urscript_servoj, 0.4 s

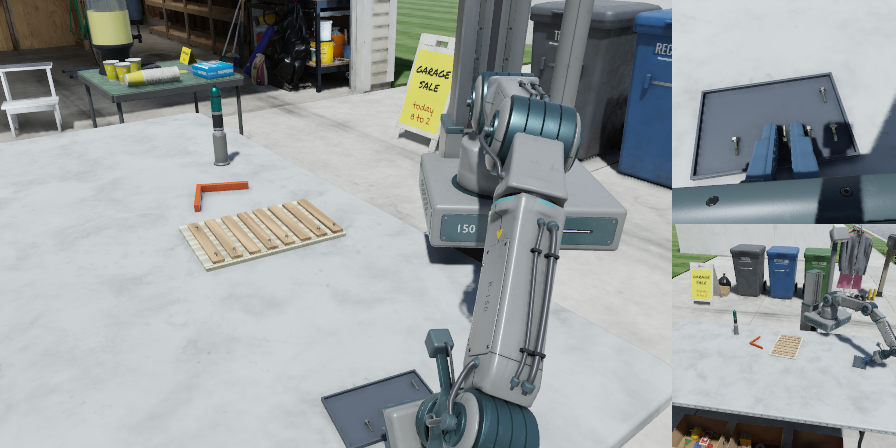R joints 7 77 -10 53 -18 95 -29, 556 -200 18, -73 -29 -62, -37 93 0, 11. Torso joints 509. Base. Camera 1093 -254 556, -89 -5 -44, -6 100 0
servoj([0.1264, 1.3467, -0.1726, 0.9214, -0.3059, 1.6577, -0.5142])
rq_move(230)
set_torso([0.509])
set_base([0.000, 0.000, 0.0000])

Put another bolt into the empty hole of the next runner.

servoj([0.1280, 1.3518, -0.1729, 0.9132, -0.3027, 1.6631, -0.5109])
rq_move(249)
set_base([0.000, 0.000, 0.0003])
